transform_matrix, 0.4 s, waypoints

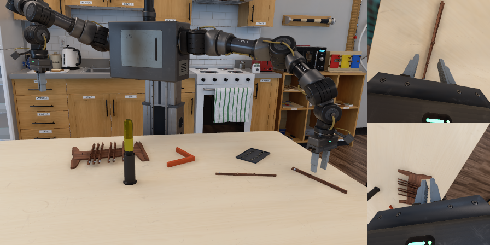R 474 -271 288, 1 0 -100, -43 -90 0, 8. L 278 805 52, 0 0 -100, 79 -62 0, 46. Base. Camera 1432 709 503, -90 -34 -27, -36 93 2
right matrix: 0.901 -0.434 0.007 0.474 -0.434 -0.901 0.002 -0.271 0.005 -0.004 -1.000 0.288; gripper: 0.008
left matrix: 0.618 0.786 -0.002 0.278 0.786 -0.618 -0.002 0.805 -0.003 -0.001 -1.000 0.052; gripper: 0.046
base: 0.000 0.000 0.000

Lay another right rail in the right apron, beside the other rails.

right matrix: 0.901 -0.434 0.006 0.474 -0.434 -0.901 0.001 -0.271 0.005 -0.004 -1.000 0.287; gripper: 0.009
left matrix: 0.618 0.786 -0.001 0.278 0.786 -0.618 0.000 0.805 -0.001 0.000 -1.000 0.050
